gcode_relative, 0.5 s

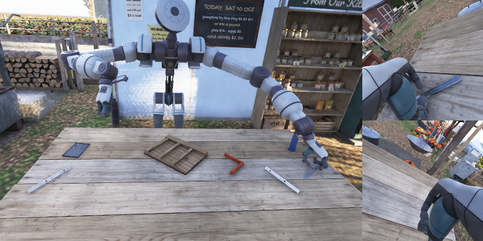R 630 -363 255, 0 0 -100, 98 -18 0, 0, tips 24 50 133, 27 67 136, 9 55 88. L 790 803 19, 0 0 -100, -75 -66 0, 10, tips 24 -37 133, 26 -79 135, 9 -54 93. Base. Camera 1712 -74 750, -90 10 -43, 8 100 5

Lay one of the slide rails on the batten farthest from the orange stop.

T2 G91 G1 X2.2 Y2.5 Z-13.4 A0.0 B0.1 C0.6 S9.6
